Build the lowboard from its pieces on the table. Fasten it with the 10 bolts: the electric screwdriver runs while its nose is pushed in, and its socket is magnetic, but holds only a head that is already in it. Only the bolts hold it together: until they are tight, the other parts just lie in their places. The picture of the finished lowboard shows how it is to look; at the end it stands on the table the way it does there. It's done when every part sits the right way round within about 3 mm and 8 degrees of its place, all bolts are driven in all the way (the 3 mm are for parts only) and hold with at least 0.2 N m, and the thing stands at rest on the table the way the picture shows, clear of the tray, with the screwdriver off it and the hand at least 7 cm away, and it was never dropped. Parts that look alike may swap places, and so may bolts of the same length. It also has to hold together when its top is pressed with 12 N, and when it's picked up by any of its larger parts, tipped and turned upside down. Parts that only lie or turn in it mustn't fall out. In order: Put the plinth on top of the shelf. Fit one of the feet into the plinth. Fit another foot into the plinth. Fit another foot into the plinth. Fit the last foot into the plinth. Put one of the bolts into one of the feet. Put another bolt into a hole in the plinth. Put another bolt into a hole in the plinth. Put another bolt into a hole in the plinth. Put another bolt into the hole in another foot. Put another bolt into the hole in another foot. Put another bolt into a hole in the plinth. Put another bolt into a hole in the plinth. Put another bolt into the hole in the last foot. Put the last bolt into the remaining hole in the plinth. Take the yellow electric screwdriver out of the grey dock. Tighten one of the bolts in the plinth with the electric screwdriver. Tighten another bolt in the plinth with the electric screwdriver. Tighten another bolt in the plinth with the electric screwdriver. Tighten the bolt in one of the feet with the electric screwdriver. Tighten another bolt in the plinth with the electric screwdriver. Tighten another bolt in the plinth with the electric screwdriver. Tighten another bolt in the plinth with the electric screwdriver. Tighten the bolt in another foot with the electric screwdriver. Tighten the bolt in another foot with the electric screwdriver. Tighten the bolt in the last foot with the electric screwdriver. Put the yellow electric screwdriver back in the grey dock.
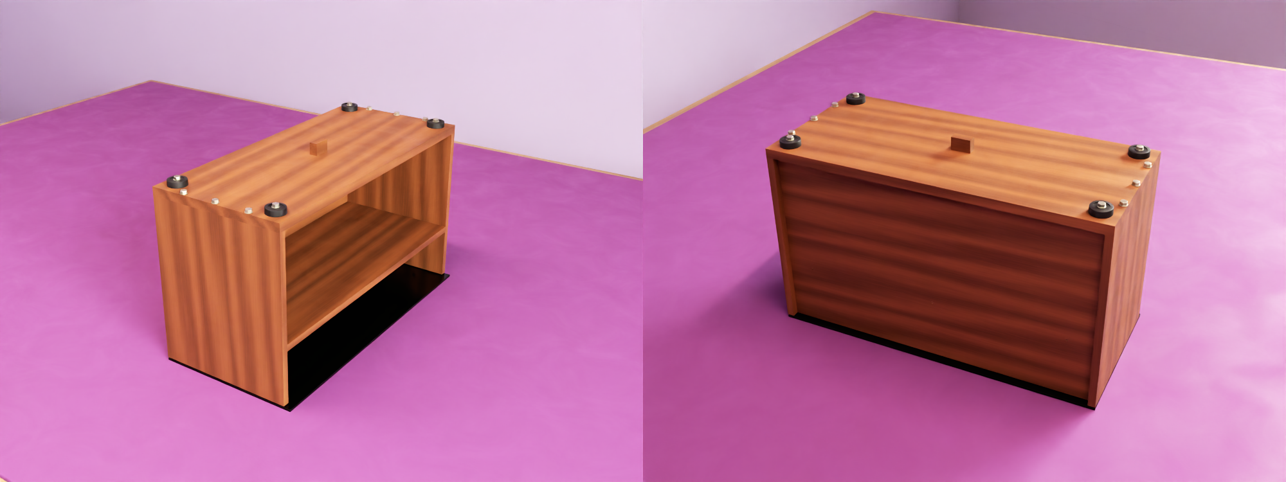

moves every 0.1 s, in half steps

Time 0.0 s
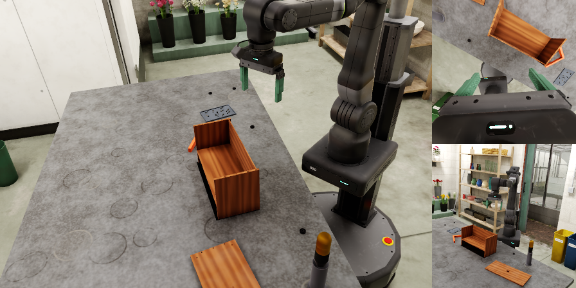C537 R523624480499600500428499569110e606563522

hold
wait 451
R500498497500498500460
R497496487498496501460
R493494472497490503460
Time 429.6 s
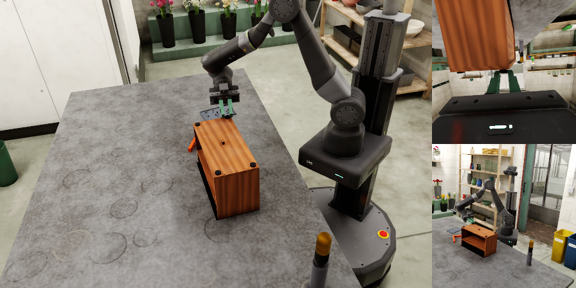C537 R497666523507527404600500508018e550581552

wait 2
R502500499
R502502496
R502504496
hold
R502502499500500500515
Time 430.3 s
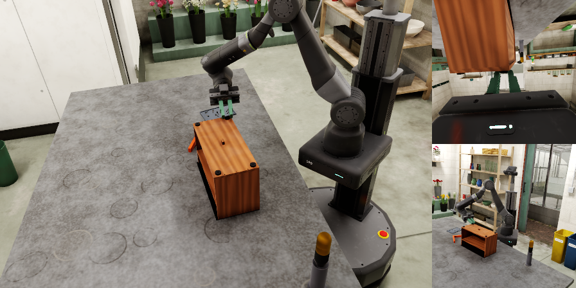C537 R497667523507527404600500508018e550581552

R502502499500500500511
hold
hold
hold
hold
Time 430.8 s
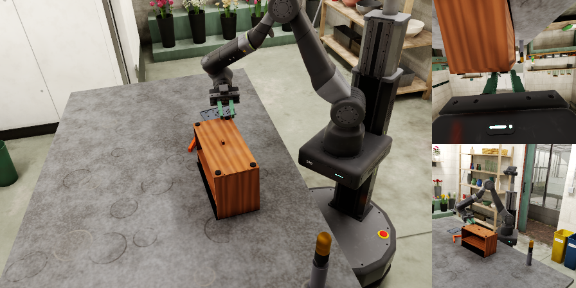C537 R497667523507527404600500508029e550581552

R503498500
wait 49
R502498499
R501490502
R501480504
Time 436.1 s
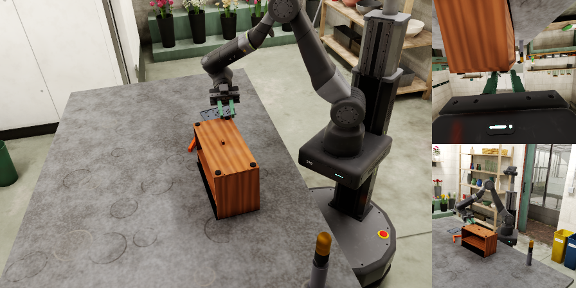C537 R497667523507527404600500508029e550581552

R501476507
R501474507500500500482
R499480511503500503500
R497488518508502507500
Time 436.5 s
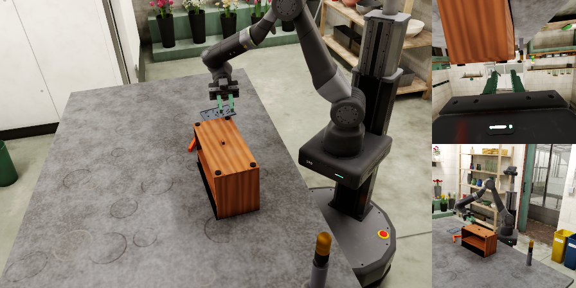C537 R497662525507528404600501508029e553579552

R493494529517502512500
R488494543527504517500
R480498565536506522500
R474506585544506526500
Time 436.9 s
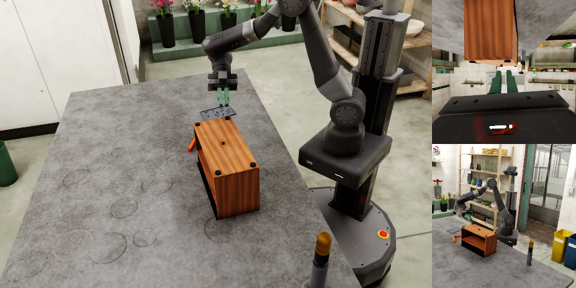C537 R494661535500545411599511506011e559576552

R469516598549504525500
R468526600550502521500
R468536600549500517500
R468542600548498515500
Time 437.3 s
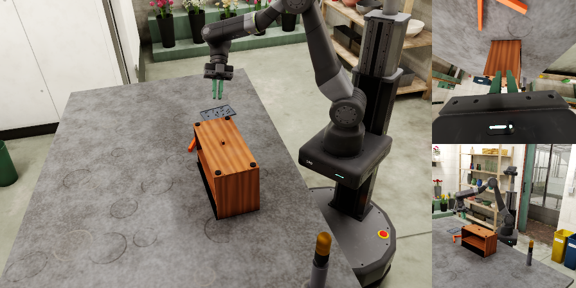C537 R487666556490572432596524511011e561575553

R470550599547496511500
R476554597546492509500
R479564592545488505500
R479570589544484503500
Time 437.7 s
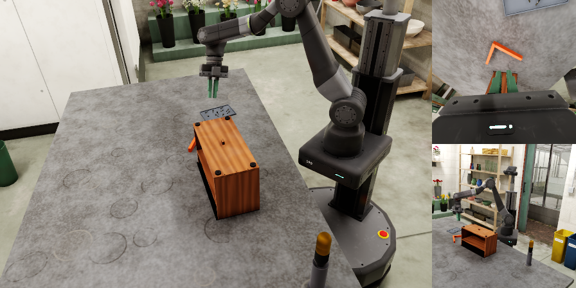C537 R481677577488590458594524524011e555578556

R479578579543482499500
R481584572542478497500
R485590561539474497500
R487592554536472494500
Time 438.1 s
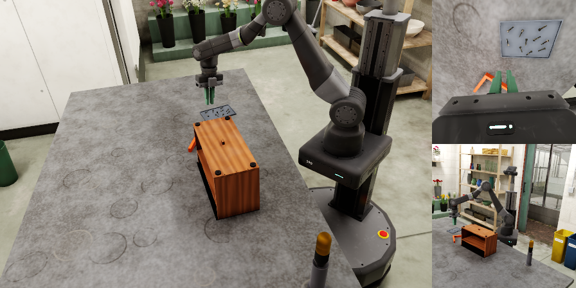C537 R477694593493598484588513545011e545586559

R493584539531474493500
R497572528523478494500
R503552516515486496500
R502536506
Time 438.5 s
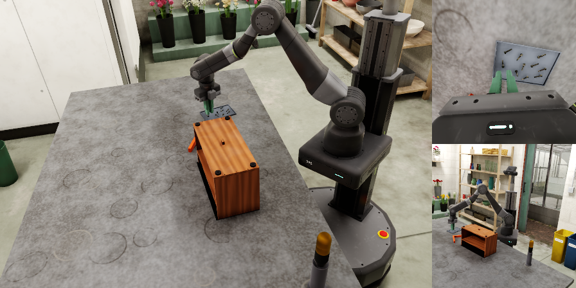C537 R475709600499600500581501559011e536593560

R502518499
hold
hold
hold
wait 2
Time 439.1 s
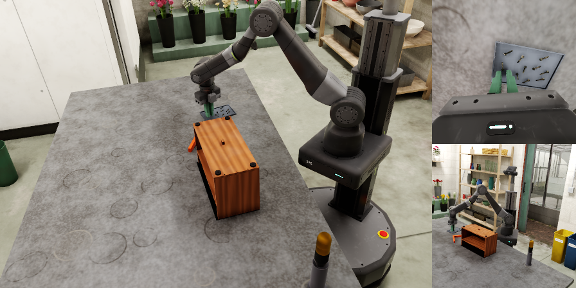C537 R475712600499600501580500560011e535594560

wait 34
R500500500
R496502501
R496506501
R498508501
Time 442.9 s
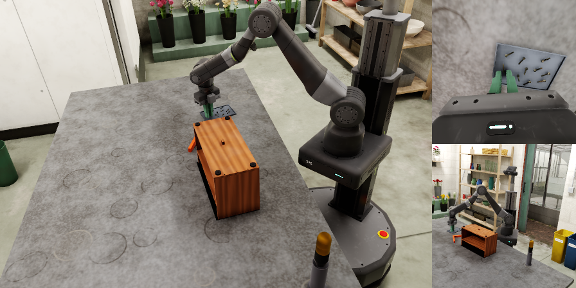C537 R475713600499600500580500560011e534595560

R500508500
R500508500
hold
R503502500
R503502500500500500489
hold
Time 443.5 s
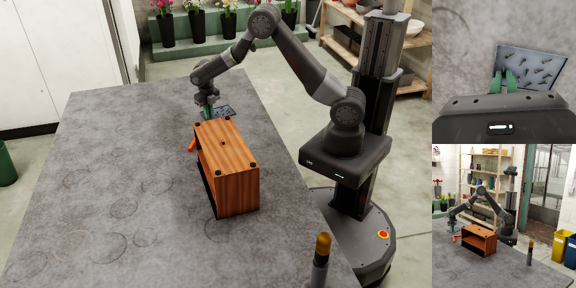C537 R474714600499600500580500560010e534596560

hold
hold
hold
hold
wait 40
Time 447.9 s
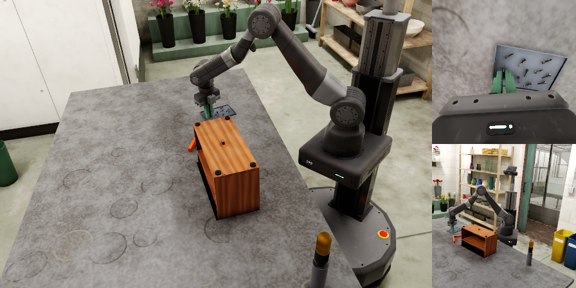C537 R475714600500600500580500560006e534596560

R500494497
R502488496
R502480496
R502476499
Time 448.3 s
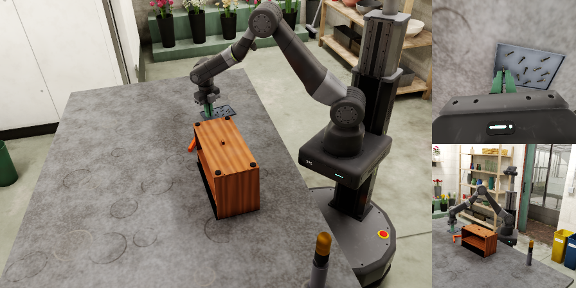C537 R475711600499600500580500560006e535595560

R500476497498502501500
R501478492495506504500
R499468483489514506500
R494452474484520508500
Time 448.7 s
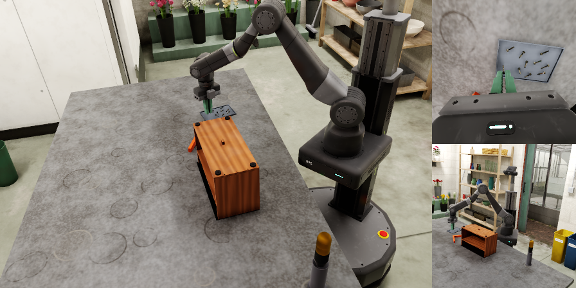C537 R474707598497600497583504555006e538592559

R494434464475524510500
R496420457469530512500
R497414446465530511500
R497412436461528509500
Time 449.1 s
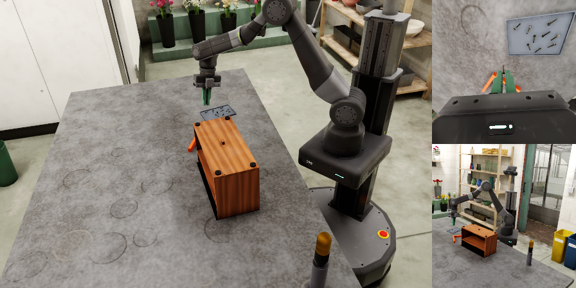C537 R473689587485596475592523532006e546585558

R496416426458524508500
R494420420457522507500
R495428414454518504500
R495434409453514502500
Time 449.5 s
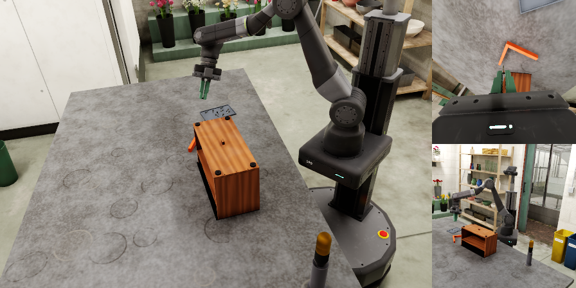C537 R472673570476583450594533508006e554579556

R496440406450510499500
R496442403451508496500
R495448401450504492500
R496452397448500490500
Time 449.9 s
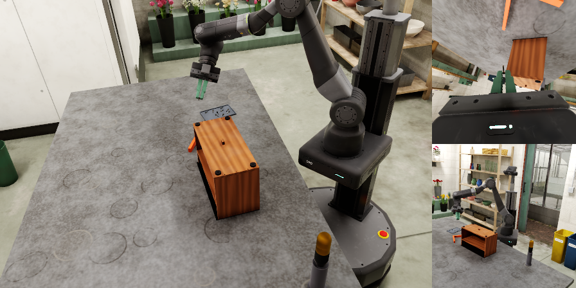C537 R470662550475561425595529492006e556578554

R498460393449498488500
R499464390448496483500
R500478392448494480500
R501492399450492479500
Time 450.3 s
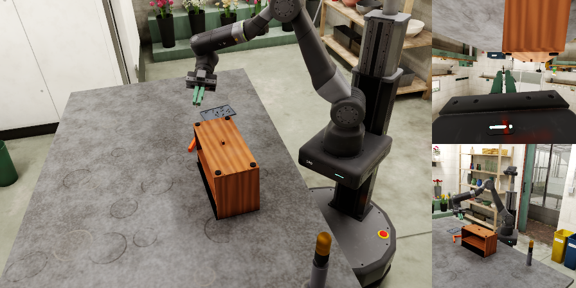C537 R470656527484533407598513487006e551580552

R501508419456492481500
R501520440466492484500
R502526465480496488500
R503526487
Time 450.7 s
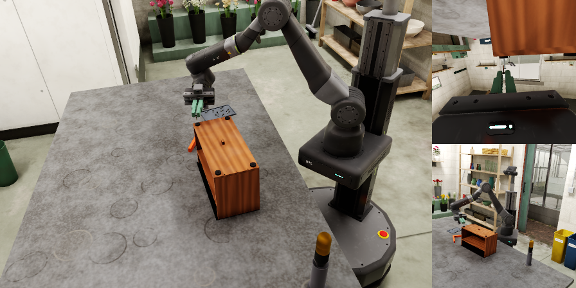C537 R470660516490514401600500490006e541587552

R504516499
hold
hold
R502500499
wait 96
R503500500
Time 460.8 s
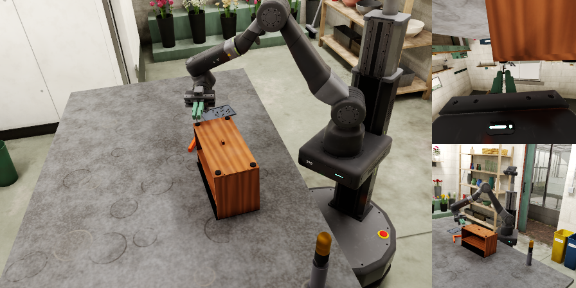C537 R470662516490514401600500490006e540588552

R502504499
R502506499
R502504499
R503502497
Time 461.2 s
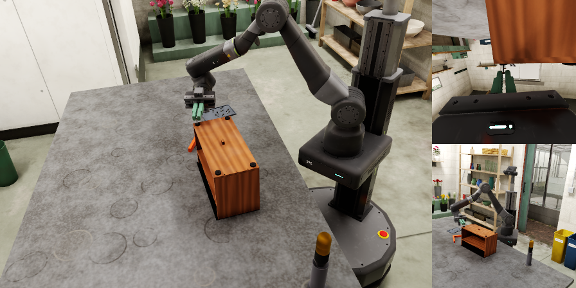C537 R470663516490514401600500490006e540588552

R503502497
R503502500
R503500500
hold
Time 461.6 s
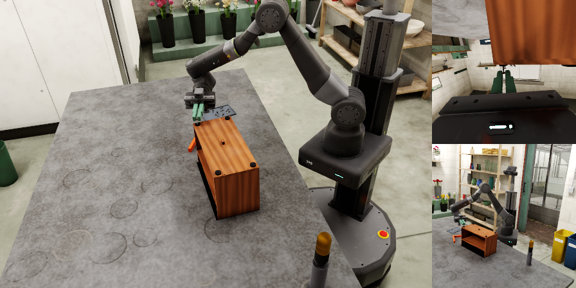C537 R470663516490514401600500490006e539588552

hold
hold
hold
hold
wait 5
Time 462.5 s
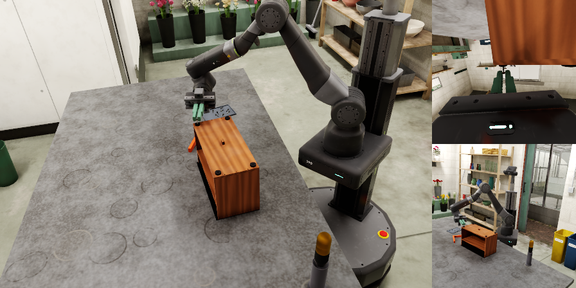C537 R470663516490514401600500490006e539588552

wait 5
R503502500
R504504499
R503504500
R502504499
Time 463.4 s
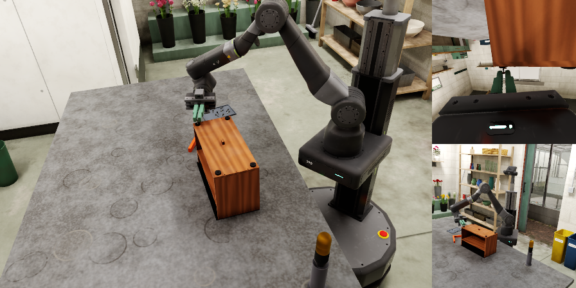C537 R470664516490514401600500490006e539589552

R502506499
R503506500
R503504500
R503502500
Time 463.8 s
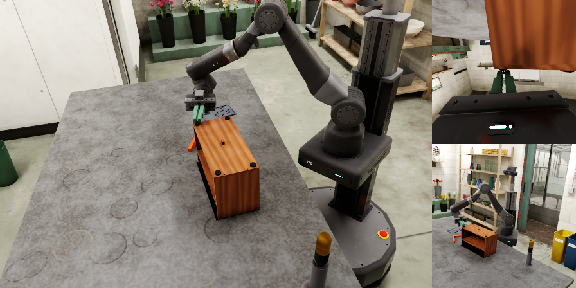C537 R470665516490514401600500490006e538589553

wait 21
R502498499
hold
R503498497
R506498498
hold
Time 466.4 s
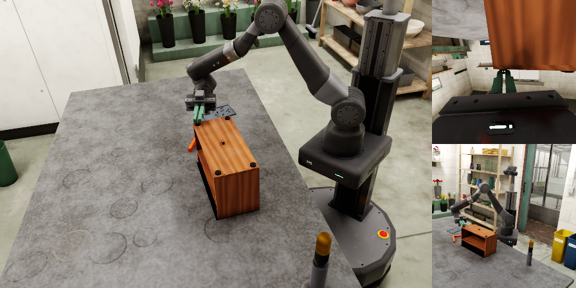C537 R471665516490514401600500490006e539589552

R504500499
hold
hold
R500500500
hold
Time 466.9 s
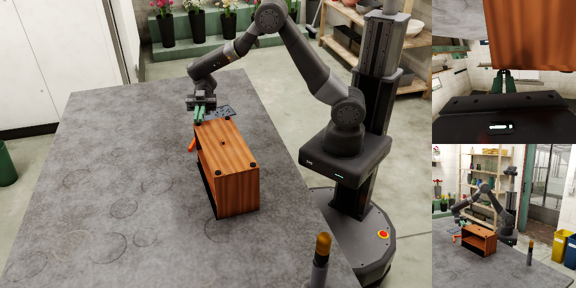C537 R471665516490514401600500490006e539589552

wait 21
R502498499
hold
R500498500
hold
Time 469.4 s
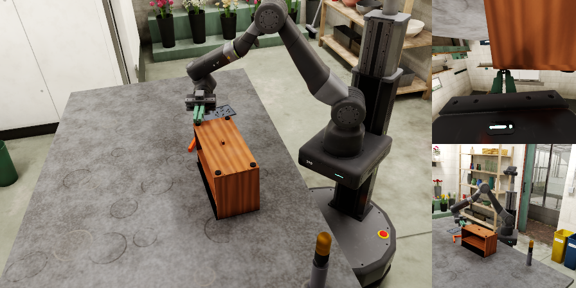C537 R470665516490514401600500490006e539589552

R500500500
R502500499
R504500499
hold
R506500498
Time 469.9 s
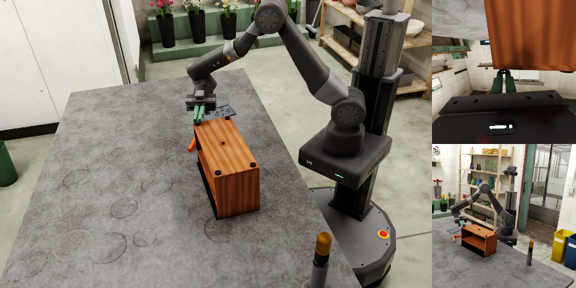C537 R471666516490514401599500490006e539589553

hold
hold
R503500497500498500500
hold
hold
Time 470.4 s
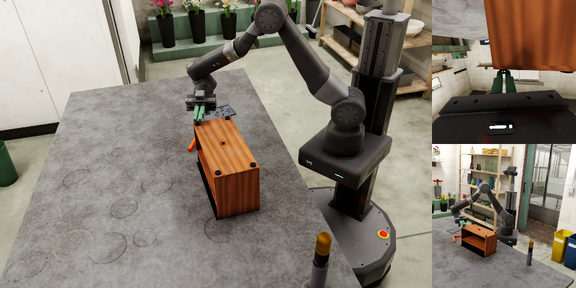C537 R471665516490514401600500490006e539589553

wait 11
R503500497500500500514
R503500497500500500504
hold
hold
R503500497
hold
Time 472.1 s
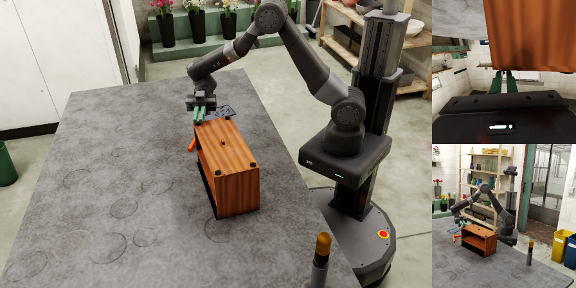C537 R471666516490514401600500490010e538589552

hold
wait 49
R503496500
R502486506
R500476510
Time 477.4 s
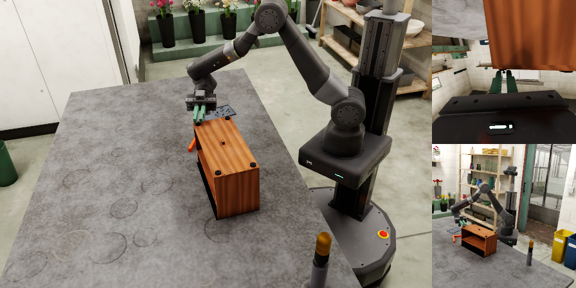C537 R471665516490514401600500490010e539589553

R502472512
R503474510
R503482510502500506500
R501490514509498514500
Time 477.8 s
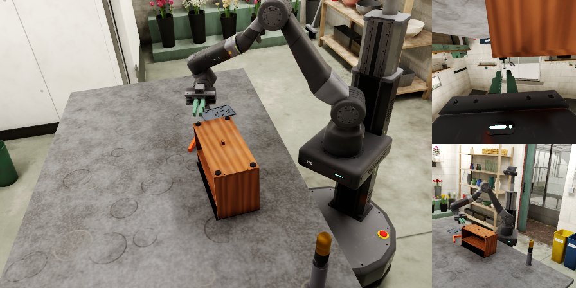C537 R471660519490515402600502490010e542587553

R503494526516498526500
R505494537523498538500
R506496549527498545500
R506500555529496549500
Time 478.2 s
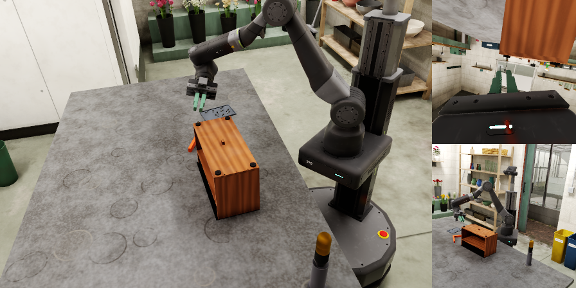C537 R471659527487526404596528494010e546584554

R504502556532492549500
R503504554536490548500
R501506556535488546500
R501508558537486545500
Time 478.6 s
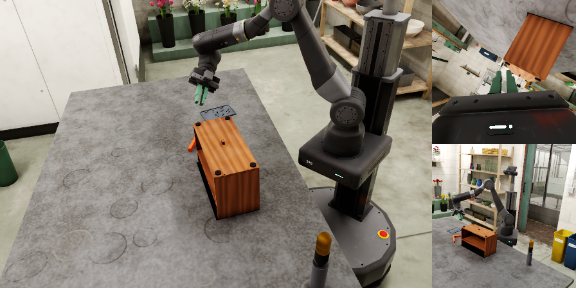C537 R472660539481543412580559512010e552580555

R501510561537484542500
R505508560537482542500
R506514562537480539500
R509518562539476538500
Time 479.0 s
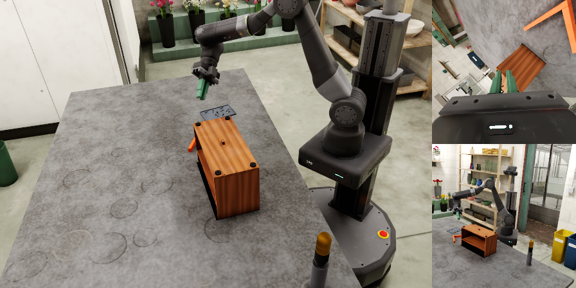C537 R472662552476559423556573539010e555579556

R505520560539474535500
R505520560538472534500
R508522561539468533500
R508526561540466530500
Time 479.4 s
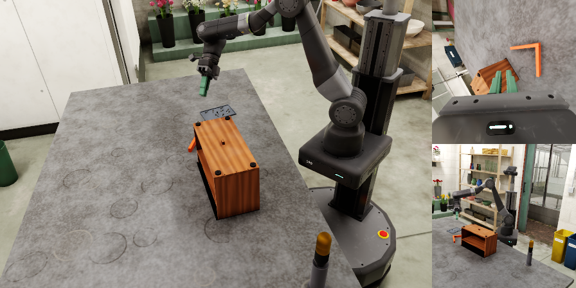C537 R473667566474573437525569568010e556578557

R508528561539464525500
R507530559537462524500
R507530559536460522500
R508532558536458519500
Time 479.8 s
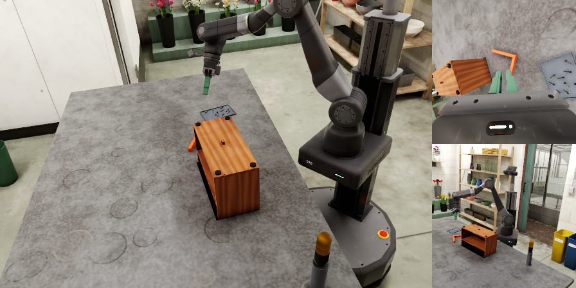C537 R474673579476584451492549587010e555579559

R509534555537456517500
R508536551535454515500
R508538551533454512500
R506540549532452510500
